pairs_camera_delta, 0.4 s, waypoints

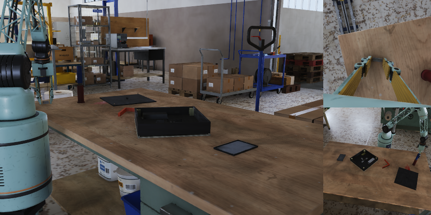R -726 -49 2003, -5 94 34, 94 -7 34, 46. Base. Camera 419, 0 -98 -22

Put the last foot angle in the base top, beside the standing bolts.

position x=+0 y=+1 z=+0 grip=-16
